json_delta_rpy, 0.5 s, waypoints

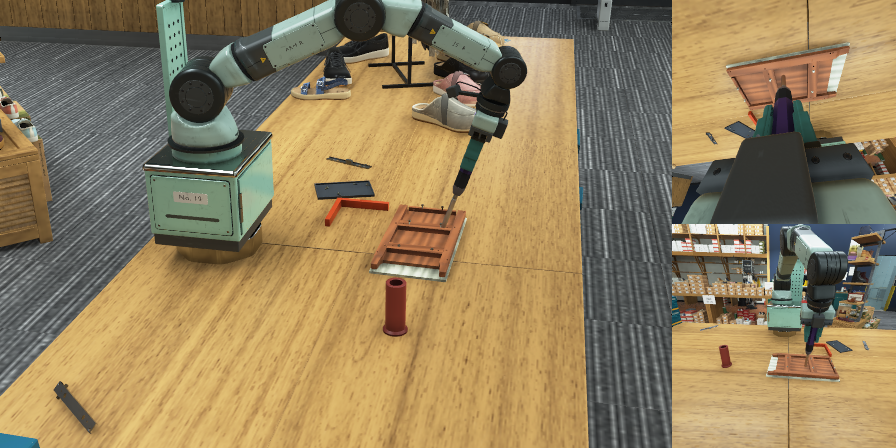R 551 104 209, -30 1 -95, -2 -100 0, 27. Camera 688 -1697 901, -21 88 -43, 97 23 -1

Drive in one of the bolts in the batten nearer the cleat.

{"arm": {"position": {"x": 1.9, "y": 39.4, "z": -0.8}, "rotation": {"roll": 0.2, "pitch": -1.4, "yaw": 0.1}, "grip": 0.00}}
